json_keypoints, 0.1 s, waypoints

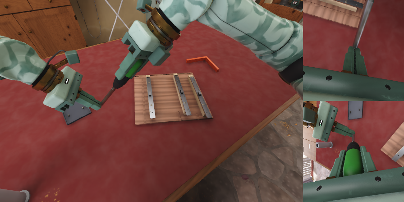R 489 18 996, 1 65 -76, 64 -59 -50, 30. L 490 126 886, 0 -56 -83, -100 0 0, 1. Base. Head -8 50. Camera 218 -10 1205, 64 -9 -77, -13 -99 0
{"right": {"points": [488.5, -59.6, 1087.3, 473.4, 33.0, 1008.4, 505.2, 3.5, 983.5]}, "left": {"points": [489.7, 193.2, 985.0, 478.9, 125.9, 885.7, 500.3, 126.0, 885.6]}, "base": [0.0, 0.0, 0.000], "head": [-0.133, 0.874]}

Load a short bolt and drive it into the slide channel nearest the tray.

{"right": {"points": [489.3, -59.3, 1088.0, 474.3, 28.3, 1004.9, 505.5, 9.1, 988.7]}, "left": {"points": [489.7, 194.4, 984.9, 479.8, 127.0, 885.6, 499.8, 127.1, 885.5]}, "base": [0.0, -0.1, -0.001], "head": [-0.131, 0.874]}
